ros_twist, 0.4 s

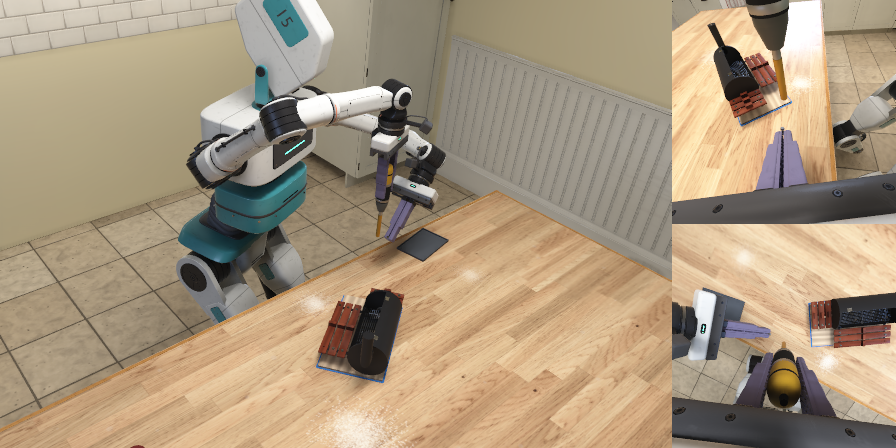R 427 -14 292, 0 0 -100, 0 -100 0, 36. L 440 43 118, -9 -73 -68, -99 12 0, 2. Base. Camera 935 -1310 1094, -37 75 -55, 88 48 6

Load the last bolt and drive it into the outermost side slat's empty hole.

right_twist: {linear: {x: 0.000, y: 0.000, z: 0.000}, angular: {x: 0.00, y: 0.00, z: 0.00}}
right_gripper: {position: 0.026}
left_twist: {linear: {x: -0.023, y: -0.062, z: 0.008}, angular: {x: -0.32, y: 0.02, z: 0.28}}
left_gripper: {position: 0.000}
cmd_vel: {linear: {x: 0.000, y: 0.000}, angular: {z: 0.000}}
